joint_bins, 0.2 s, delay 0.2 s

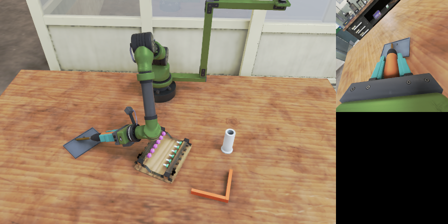R joints 8 47 13 102 -102 101 -36, 383 -180 74, -21 -89 -41, -85 37 -37, 32. Camera 1109 109 884, -74 -4 -68, -6 100 0

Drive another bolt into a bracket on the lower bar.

129 127 128 129 128 127 128 40
